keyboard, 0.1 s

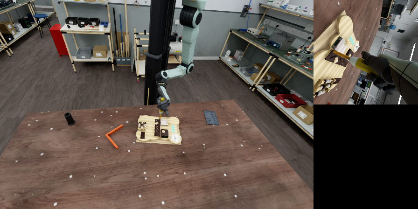R 52 666 653, -58 40 -71, 80 9 -60, 0, tips 80 115 95, 28 41 86, 6 39 69, -16 37 60. Base. Camera 1592, 6 68 73, 100 -9 0

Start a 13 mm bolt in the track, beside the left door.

> f1
